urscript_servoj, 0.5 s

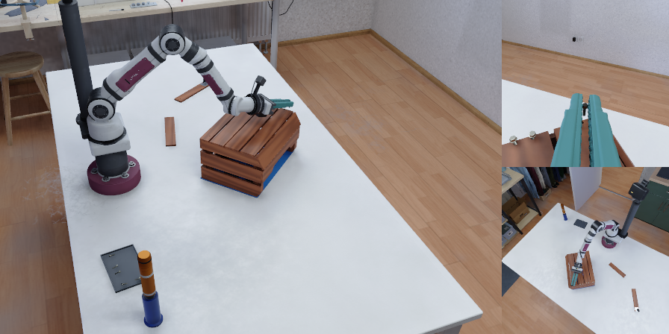R joints 14 42 106 123 55 8, 605 -25 194, 91 28 -30, 29 -96 -2, 6. Camera -82 -1475 1144, 28 74 -61, 94 -35 2
servoj([0.2384, 0.7398, 1.8540, 2.1451, 0.9594, 0.1430])
rq_move(236)

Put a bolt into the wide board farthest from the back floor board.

servoj([0.2384, 0.7520, 1.8580, 2.1491, 0.9720, 0.1268])
rq_move(255)
